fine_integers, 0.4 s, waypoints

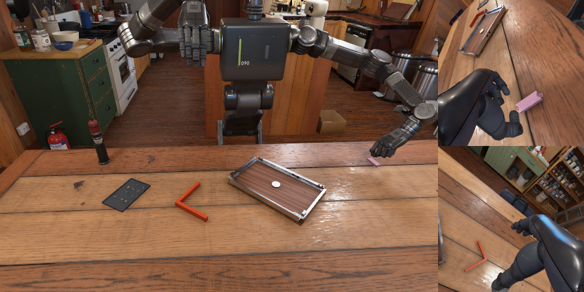R 461 -228 481, 0 0 -100, 100 0 0, 96, tips 15 -12 123, 21 106 124, 4 106 125, -13 107 122, -28 104 102. L 370 502 45, 0 0 -100, -14 99 0, 19, tips 17 -23 106, 17 -70 108, 6 -43 74, -10 -40 66, -21 -39 59. Base. Camera 1195 -221 658, -84 5 -54, 6 100 0
46142,-22811,48106,22224,22185,-11,9600,1497,-1196,12309,2111,10564,12424,395,10618,12530,-1254,10668,12163,-2815,10436,10223,37039,50180,4505,2256,-31305,7,1889,1715,-2304,10635,1678,-7047,10785,597,-4339,7422,-960,-4021,6631,-2094,-3928,5928,0,0,0

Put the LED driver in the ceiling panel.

46142,-22809,48109,22235,22192,0,9600,1493,-1193,12310,2112,10562,12425,393,10616,12531,-1256,10666,12164,-2816,10434,10224,35558,49676,-346,2938,-31244,26,1888,1677,-2253,10662,1668,-7061,10790,598,-4339,7475,-962,-4025,6652,-2094,-3929,5997,-2,-10,-1
